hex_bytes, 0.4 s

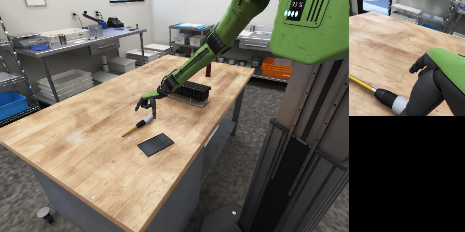R -156 539 873, -26 92 -28, -87 -10 48, 72, tips 15 -12 123, 16 106 124, 6 44 74, -10 41 66. Base. Camera 606, 0 54 84, 100 0 0

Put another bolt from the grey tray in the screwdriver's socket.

8087E27A481B7CF91C8348008D67F47F67137DE800800800800800800800800800
